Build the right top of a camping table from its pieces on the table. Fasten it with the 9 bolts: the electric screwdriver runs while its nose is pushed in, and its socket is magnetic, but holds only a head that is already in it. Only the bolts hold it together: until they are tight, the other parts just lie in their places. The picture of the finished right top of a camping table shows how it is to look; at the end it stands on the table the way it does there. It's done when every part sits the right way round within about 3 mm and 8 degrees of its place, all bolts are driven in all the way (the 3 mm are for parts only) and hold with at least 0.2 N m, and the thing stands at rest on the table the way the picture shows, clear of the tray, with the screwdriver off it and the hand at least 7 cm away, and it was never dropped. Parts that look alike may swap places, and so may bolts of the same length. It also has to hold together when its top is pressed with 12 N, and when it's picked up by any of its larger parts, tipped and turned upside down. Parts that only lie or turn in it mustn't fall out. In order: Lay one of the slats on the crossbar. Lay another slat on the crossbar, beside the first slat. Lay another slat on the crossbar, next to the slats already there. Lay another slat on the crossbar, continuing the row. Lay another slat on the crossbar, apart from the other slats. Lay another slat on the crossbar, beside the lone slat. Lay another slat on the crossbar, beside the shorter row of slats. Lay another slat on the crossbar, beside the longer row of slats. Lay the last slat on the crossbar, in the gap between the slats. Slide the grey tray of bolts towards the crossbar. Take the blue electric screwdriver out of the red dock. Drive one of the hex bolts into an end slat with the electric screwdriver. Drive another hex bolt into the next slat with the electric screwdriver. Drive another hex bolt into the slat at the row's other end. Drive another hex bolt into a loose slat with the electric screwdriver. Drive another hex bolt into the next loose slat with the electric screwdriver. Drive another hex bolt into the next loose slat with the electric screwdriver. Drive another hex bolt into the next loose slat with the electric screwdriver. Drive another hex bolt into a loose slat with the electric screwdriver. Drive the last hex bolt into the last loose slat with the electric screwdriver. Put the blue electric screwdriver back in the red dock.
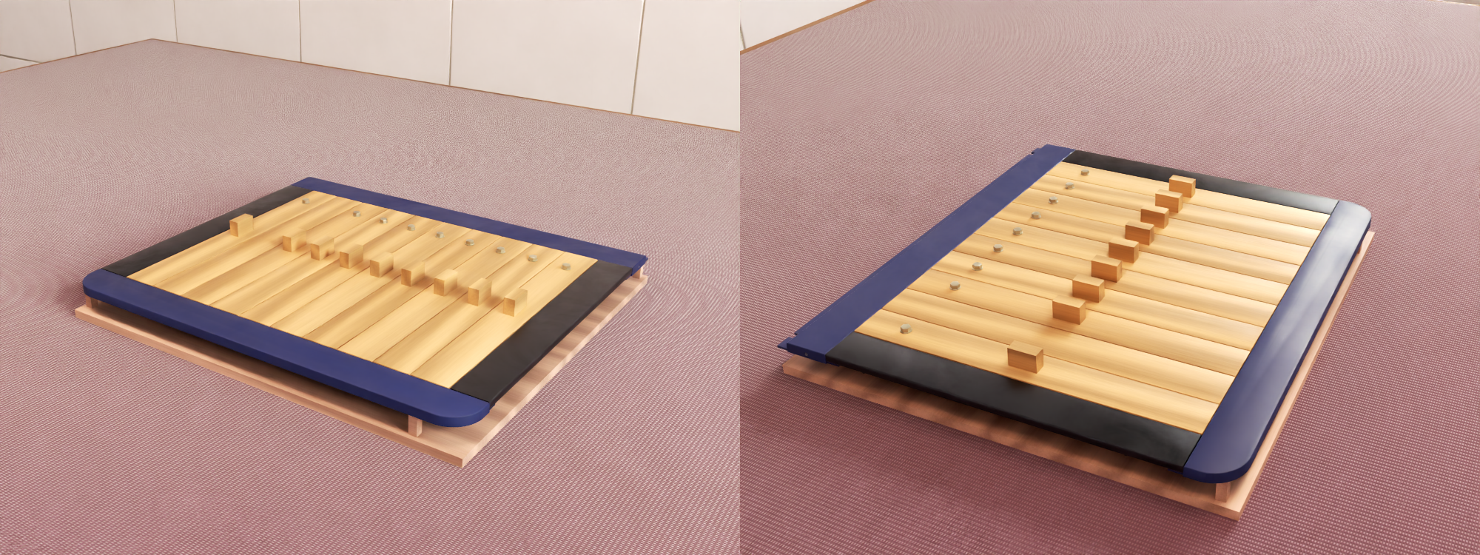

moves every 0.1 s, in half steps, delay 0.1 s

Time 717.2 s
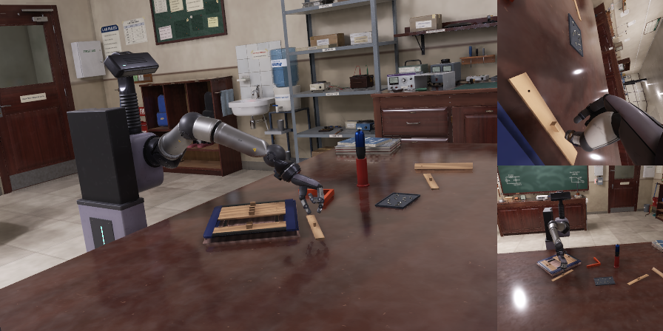C512 R536615631501593465600497497008t513524604i513553605m506536562r492534556e450548675

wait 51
R498502501
R498514501
R498526501499498498500
R498536501
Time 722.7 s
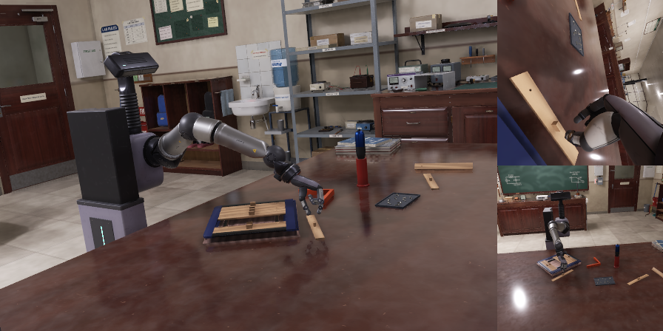C512 R536616630501593465600497497008t513524604i513553605m506536562r492534556e450549675

R498538501
R499536503
R502528503
hold
